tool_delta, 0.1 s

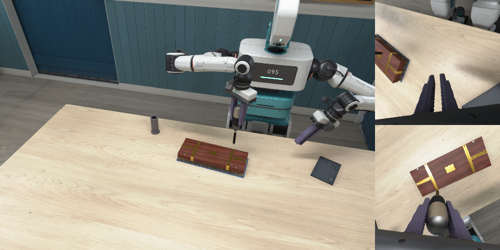R 217 717 941, 1 100 0, -60 0 80, 37. L 508 823 921, -51 86 5, 83 47 29, 12. Base. Camera 938, 0 62 78, 100 0 0

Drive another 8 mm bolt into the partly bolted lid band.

R500500499500500500463 L479529487484496522500 B500500500
